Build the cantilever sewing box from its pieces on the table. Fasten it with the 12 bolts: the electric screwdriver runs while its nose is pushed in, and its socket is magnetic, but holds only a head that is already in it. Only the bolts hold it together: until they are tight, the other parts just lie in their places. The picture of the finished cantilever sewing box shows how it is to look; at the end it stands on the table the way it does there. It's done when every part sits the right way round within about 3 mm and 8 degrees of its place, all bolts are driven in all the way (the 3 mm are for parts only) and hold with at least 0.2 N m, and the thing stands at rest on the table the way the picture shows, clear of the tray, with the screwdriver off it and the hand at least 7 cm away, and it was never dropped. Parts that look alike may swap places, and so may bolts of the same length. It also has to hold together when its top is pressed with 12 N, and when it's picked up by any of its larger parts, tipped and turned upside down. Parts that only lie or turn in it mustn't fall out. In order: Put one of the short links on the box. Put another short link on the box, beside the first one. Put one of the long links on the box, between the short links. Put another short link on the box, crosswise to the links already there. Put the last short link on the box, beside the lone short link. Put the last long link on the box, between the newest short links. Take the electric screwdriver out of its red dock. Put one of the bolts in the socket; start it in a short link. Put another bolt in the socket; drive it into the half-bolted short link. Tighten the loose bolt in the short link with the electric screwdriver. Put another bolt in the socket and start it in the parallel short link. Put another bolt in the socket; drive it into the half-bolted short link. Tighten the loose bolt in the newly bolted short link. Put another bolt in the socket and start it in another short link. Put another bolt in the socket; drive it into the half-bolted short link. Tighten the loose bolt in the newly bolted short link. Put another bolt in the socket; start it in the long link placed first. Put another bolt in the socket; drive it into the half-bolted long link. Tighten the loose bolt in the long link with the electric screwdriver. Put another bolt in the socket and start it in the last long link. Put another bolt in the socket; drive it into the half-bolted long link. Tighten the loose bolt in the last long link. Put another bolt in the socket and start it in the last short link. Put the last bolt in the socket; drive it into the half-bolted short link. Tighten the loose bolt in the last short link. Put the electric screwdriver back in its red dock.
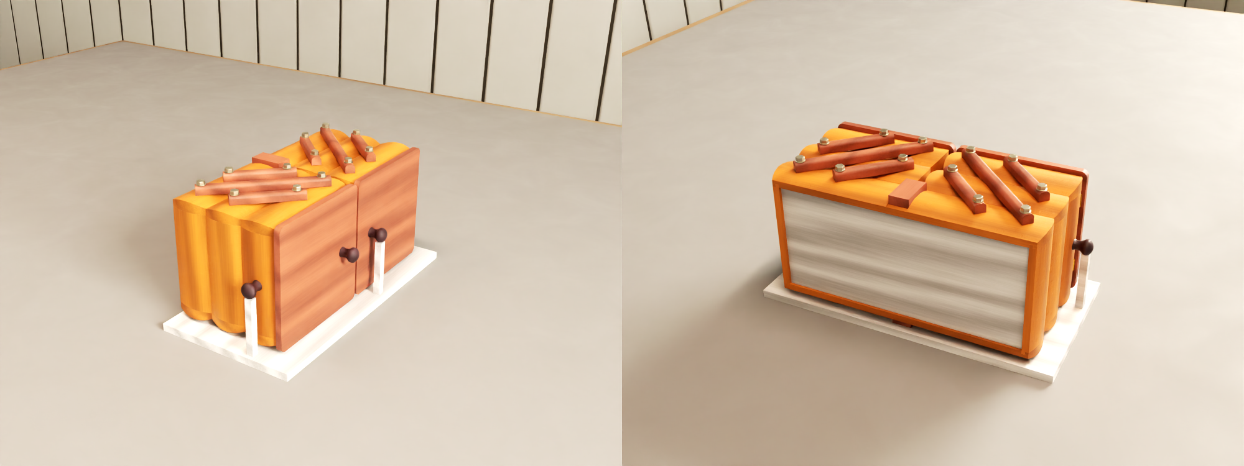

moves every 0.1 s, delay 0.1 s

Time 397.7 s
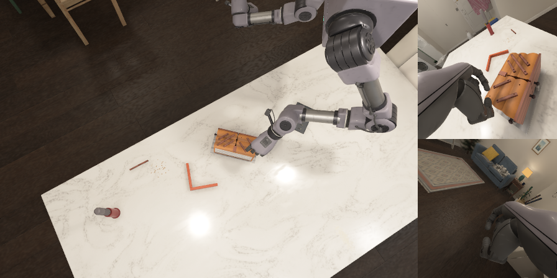C573 R553828521500600501567499574007t515530608i522562610m505543574r489540566l473538559e607752473 L554804331496600506574499567006t515468608i522439610m505457574r489460566l473462559e652730338

R499500499 B510507516
B517511526
B523515536
B528519544
